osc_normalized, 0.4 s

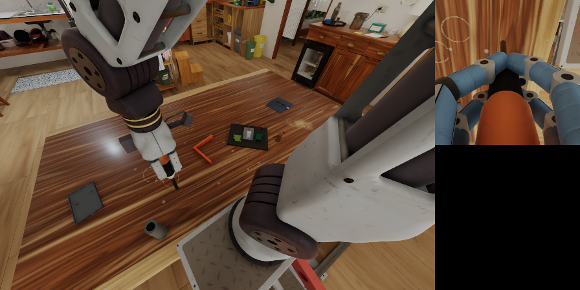R 515 145 1038, -3 2 -100, -100 -3 3, 0, tips 20 -6 145, 18 6 146, -18 4 145, -18 -9 146. Base. Head -34 50. Camera 281 147 1362, 53 -36 -77, -56 -83 0

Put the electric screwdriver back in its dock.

[-0.214, 0.516, -0.017, -0.032, -0.001, 0.229, 0.99, 0.000, 0.000, 0.000, 0.000, 0.000, 0.000, 0.000, 0.000, 0.000, 0.000, 0.000, 0.000, 0.000, 0.000, 0.000, 0.000, 0.000]
